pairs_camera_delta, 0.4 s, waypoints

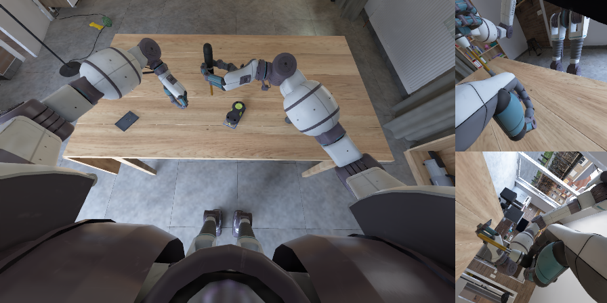R -62 -312 560, -79 -57 24, -61 73 -31, 24, tips 22 36 153, 30 81 154, 6 81 154. L -246 -234 786, -5 47 88, -88 -44 19, 0, tips 25 -49 132, 28 -65 135, 9 -56 78. Base. Camera 1503, 0 -36 -93

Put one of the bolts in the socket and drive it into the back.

R: position x=-1 y=-3 z=-2 rotation rx=+1.3 ry=-0.5 rz=+0.3 grip=-15 thumb thumb_x=+2 thumb_y=+25 thumb_z=-8 index index_x=+0 index_y=-18 index_z=-6 middle middle_x=+1 middle_y=-9 middle_z=-4 | L: position x=+0 y=+0 z=+0 grip=+1 thumb thumb_x=+1 thumb_y=-3 thumb_z=-1 index index_x=+0 index_y=+3 index_z=-1 middle middle_x=+0 middle_y=+0 middle_z=+0
